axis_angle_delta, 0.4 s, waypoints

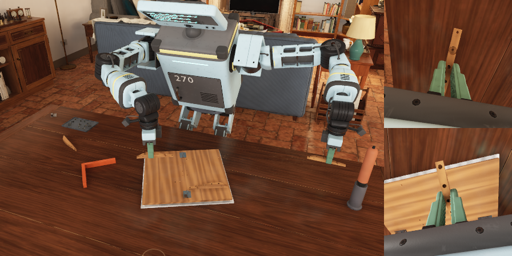R 566 -13 81, 0 1 -100, -91 -42 -1, 10. L 336 634 63, 0 0 -100, 100 -4 0, 11. Base. Camera 1484 485 784, -82 -29 -50, -34 94 1

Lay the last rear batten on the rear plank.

right position: -0.6 1.1 -1.3; gripper: 0.0
left gripper: 0.0
